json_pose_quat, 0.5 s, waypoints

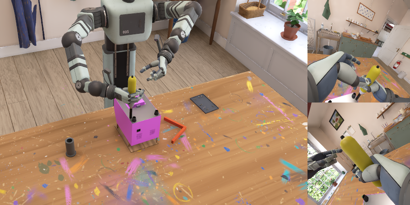R 674 -142 329, 2 100 3, 100 -2 1, 0, tips 11 45 98, 18 41 104, 3 37 103, -10 35 101. L 666 -125 406, 9 -93 -34, -100 -10 0, 33, tips 13 -8 105, 13 -70 105, 5 -37 62, -9 -34 55. Base. Camera 1753 -579 1218, -71 32 -63, 37 93 7
{"right": {"position": [0.674, -0.142, 0.329], "rotation": [0.500, -0.494, -0.491, -0.514], "gripper": 0.000, "thumb": [0.011, 0.045, 0.098], "index": [0.018, 0.041, 0.104], "middle": [0.003, 0.037, 0.103], "ring": [-0.010, 0.035, 0.101]}, "left": {"position": [0.666, -0.125, 0.406], "rotation": [0.384, 0.607, -0.551, 0.425], "gripper": 0.033, "thumb": [0.013, -0.008, 0.105], "index": [0.013, -0.070, 0.105], "middle": [0.005, -0.037, 0.062], "ring": [-0.009, -0.034, 0.055]}, "base": [0.000, 0.000, 0.000]}

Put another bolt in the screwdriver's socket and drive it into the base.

{"right": {"position": [0.674, -0.142, 0.326], "rotation": [0.501, -0.496, -0.490, -0.513], "thumb": [0.017, 0.064, 0.085], "index": [0.016, 0.022, 0.094], "middle": [0.005, 0.032, 0.100], "ring": [-0.010, 0.034, 0.100]}, "left": {"position": [0.670, -0.152, 0.395], "rotation": [0.384, 0.608, -0.550, 0.425], "gripper": 0.036, "thumb": [0.012, -0.006, 0.105], "index": [0.013, -0.072, 0.105], "middle": [0.005, -0.037, 0.063], "ring": [-0.009, -0.034, 0.056]}}
